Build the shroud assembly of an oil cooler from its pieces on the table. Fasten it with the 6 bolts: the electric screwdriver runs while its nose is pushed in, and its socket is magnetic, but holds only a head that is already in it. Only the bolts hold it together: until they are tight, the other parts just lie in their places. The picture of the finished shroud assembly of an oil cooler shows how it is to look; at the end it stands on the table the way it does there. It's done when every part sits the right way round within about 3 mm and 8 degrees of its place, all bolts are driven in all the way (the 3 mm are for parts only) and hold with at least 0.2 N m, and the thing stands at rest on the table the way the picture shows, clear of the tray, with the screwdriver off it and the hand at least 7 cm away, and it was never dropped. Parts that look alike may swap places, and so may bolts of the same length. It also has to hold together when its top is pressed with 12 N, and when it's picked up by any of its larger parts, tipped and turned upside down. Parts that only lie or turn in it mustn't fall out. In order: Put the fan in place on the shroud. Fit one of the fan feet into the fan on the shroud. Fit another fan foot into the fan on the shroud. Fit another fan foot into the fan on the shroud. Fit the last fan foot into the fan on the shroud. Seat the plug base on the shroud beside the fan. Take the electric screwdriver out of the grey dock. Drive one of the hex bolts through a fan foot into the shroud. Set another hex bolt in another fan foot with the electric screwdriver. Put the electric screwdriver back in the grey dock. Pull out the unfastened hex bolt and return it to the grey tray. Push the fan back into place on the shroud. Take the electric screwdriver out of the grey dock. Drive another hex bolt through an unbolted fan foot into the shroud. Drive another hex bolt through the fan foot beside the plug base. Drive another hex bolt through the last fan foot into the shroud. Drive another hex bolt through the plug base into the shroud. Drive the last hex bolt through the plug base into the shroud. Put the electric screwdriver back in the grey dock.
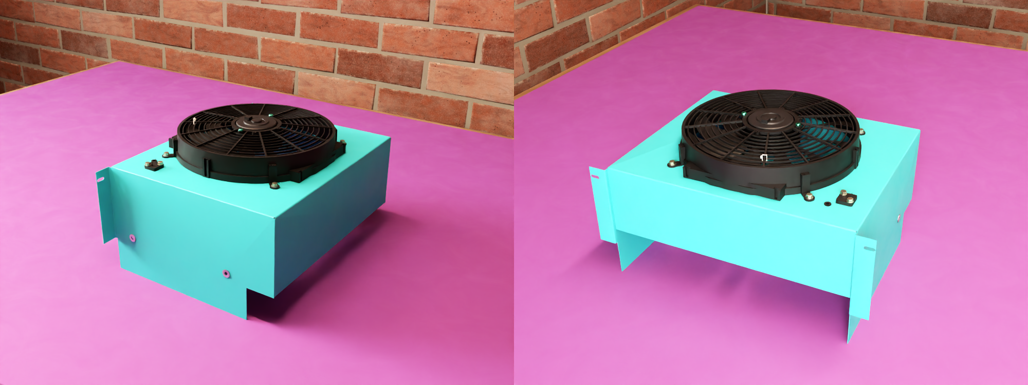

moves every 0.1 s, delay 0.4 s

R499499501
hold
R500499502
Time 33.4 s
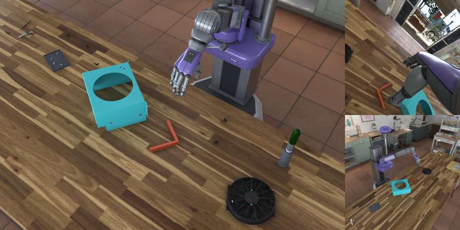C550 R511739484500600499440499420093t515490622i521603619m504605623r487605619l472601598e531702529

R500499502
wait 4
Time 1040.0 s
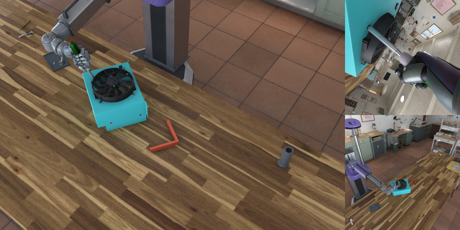C550 R403769538533510406594490532000t534565602i518532575m506529574r492527569l482529564e373760597

hold
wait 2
R500498501
R500498500
R501498499t499502500
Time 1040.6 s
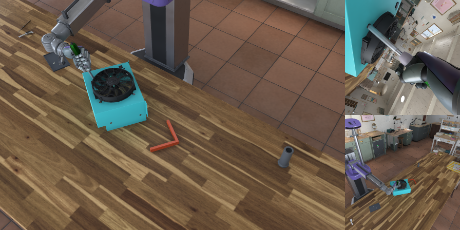C550 R404769537533510406594490532000t535566601i518532575m506529574r492527569l482529565e374760596

R501498498
Rl502500493
R500498501
R499498504
R498498505
R498498506t499502498
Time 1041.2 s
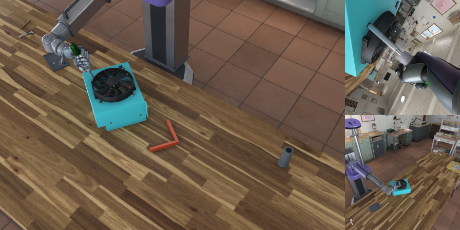C550 R404769536533511406594490532000t535565602i518532575m506529574r492527569l482529565e374760595

R499498505
R499499504
R500499501
R500499499
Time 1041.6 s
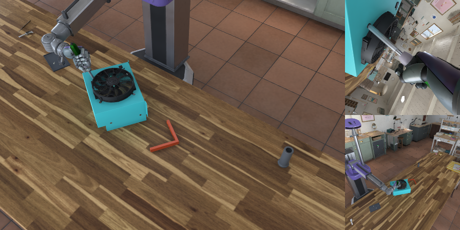C550 R403769537533511406594490532000t535565602i518532575m506529574r492527569l482529564e373760597

R501499498
R502498498
R502498498
hold
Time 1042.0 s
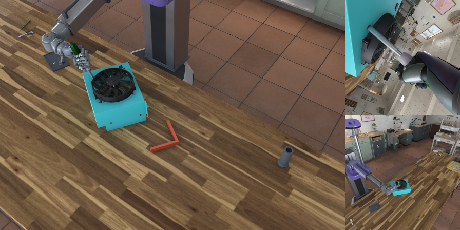C550 R403769538533510406594490532000t535565601i518532575m506529574r492527569l482529564e373760597

R500498501
R499498503
R499498505
R499498506
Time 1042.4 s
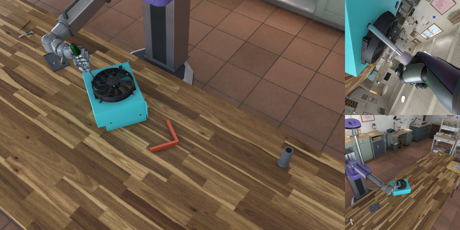C550 R404769536533511406594490532000t535565601i518532575m506529574r492527569l482529564e374760595

R499498505
R499498504
R500498501
R500498500t499502500
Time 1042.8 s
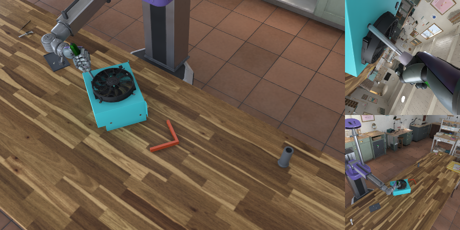C550 R403769537533511406594490532000t535565601i518532575m506529574r492527569l482529564e374760597

R501498499
hold
hold
hold
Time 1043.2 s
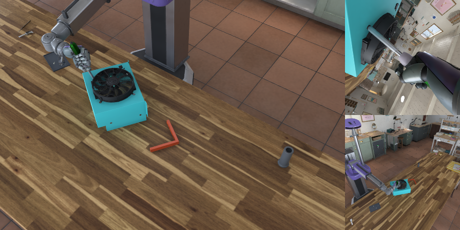C550 R403769538533510406594491532000t535565601i518532575m506529574r492527569l482529564e373760597

Rt499503498
hold
Rl502501493
hold
R500498500
R501498499t499502498
R501498499
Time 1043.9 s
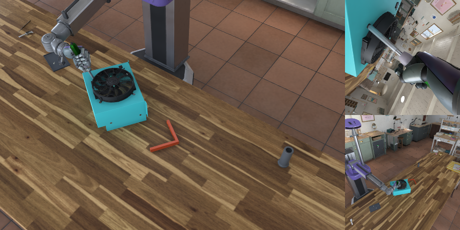C550 R404769537533511406594491532000t535565602i518532575m506529574r492527569l482529564e374760596

R501498499t499502498
R500498501
R499498503
R498498505
R498498505
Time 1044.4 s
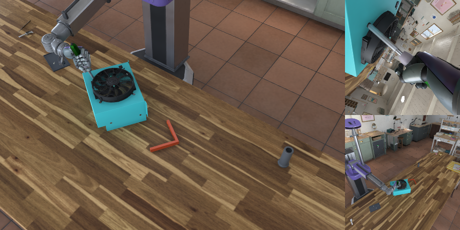C550 R404769537533511406594490533000t535566601i519532575m506529574r492527569l482529564e374759596

R499498505
R499498504
R500498502t499502500
R501498500
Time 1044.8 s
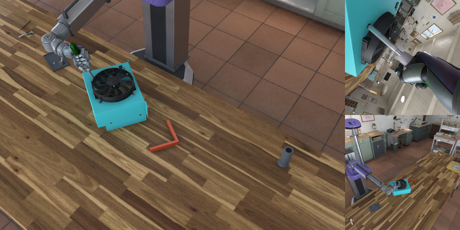C550 R403769538533510406594490532000t535566601i519532575m506529574r492527569l482529564e373760597

R501498498
R501498497t499502499
R501498498
R501498499
